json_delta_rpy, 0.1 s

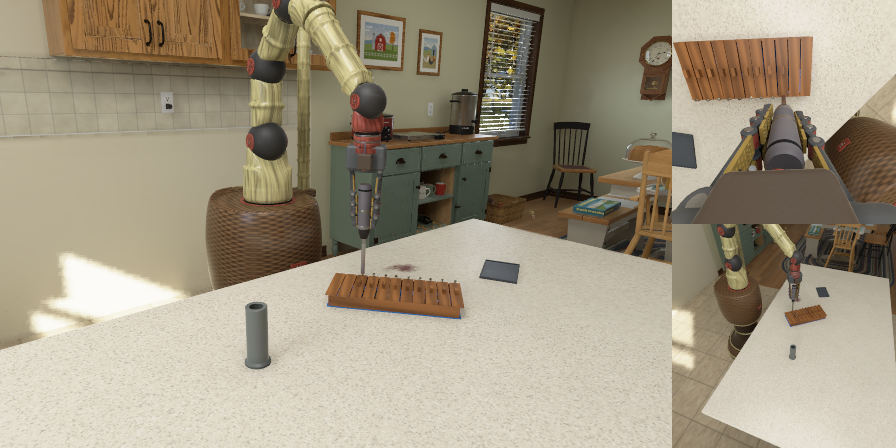R 521 -37 182, -2 2 -100, -78 -63 0, 32. Base. Camera 1313 -823 474, -72 64 -27, 66 76 2

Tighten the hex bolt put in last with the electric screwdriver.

{"arm": {"position": {"x": 1.0, "y": 0.0, "z": 0.0}, "grip": 0.00}}
